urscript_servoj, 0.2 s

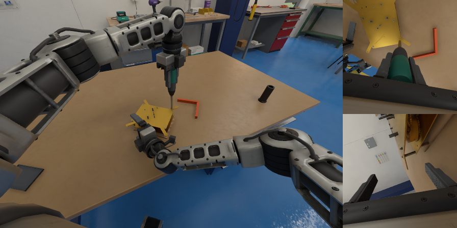R joints 65 -3 -115 87 -33 -48 -153, 409 236 98, 60 78 -18, -17 -9 -98, 107. L joints 91 18 -80 57 85 -99 102, 571 128 230, 0 0 -100, 89 -46 -1, 34. Torso joints 395. Base. Head 14 45. Camera 119 19 510, 69 17 -71, 24 -97 0
servoj([1.1374, -0.0600, -2.0146, 1.5114, -0.5698, -0.8396, -2.6764]) # right
rq_move(8) # right
servoj([1.5837, 0.3071, -1.3959, 1.0024, 1.4869, -1.7309, 1.7820]) # left
rq_move(175) # left
set_torso([0.395])
set_base([0.000, 0.000, 0.0000])
set_head([0.2391, 0.7858])

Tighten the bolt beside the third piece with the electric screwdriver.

servoj([1.1372, -0.0595, -2.0146, 1.5120, -0.5706, -0.8401, -2.6761]) # right
servoj([1.5782, 0.3147, -1.3933, 1.0230, 1.4840, -1.7234, 1.7974]) # left
rq_move(255) # left
set_base([0.000, 0.000, 0.0001])
